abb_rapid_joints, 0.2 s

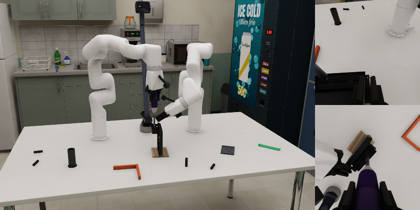R joints 27 -7 15 105 2 82 8, 387 -30 348, 0 1 -100, 53 -85 -1, 35. L joints 21 -17 5 152 76 58 -126, 318 20 202, -16 -82 -55, -98 19 0, 8. Camera 1999 -380 785, -94 21 -28, 22 98 0
T_ROB_R: MoveAbsJ [26.5,-7.4,14.7,105.0,2.1,81.7,8.5], vmax, fine, tool0;
T_ROB_R: g_MoveTo 35.2;
T_ROB_L: MoveAbsJ [21.4,-16.9,5.4,152.1,75.8,57.9,-126.5], vmax, fine, tool0;
T_ROB_L: g_MoveTo 8.0;

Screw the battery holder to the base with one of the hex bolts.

T_ROB_R: MoveAbsJ [26.6,-7.3,14.8,105.6,2.1,81.0,8.6], vmax, fine, tool0;
T_ROB_R: g_MoveTo 0.0;
T_ROB_L: g_MoveTo 9.0;
